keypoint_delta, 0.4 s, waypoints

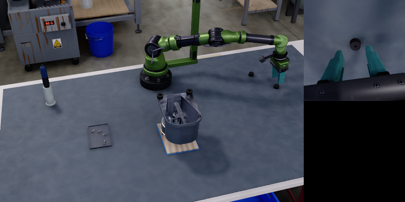R 621 1147 1622, 11 99 2, -26 1 97, 46. Camera 1209, -1 62 78, 100 2 0

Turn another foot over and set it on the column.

R499515499505500506505497506
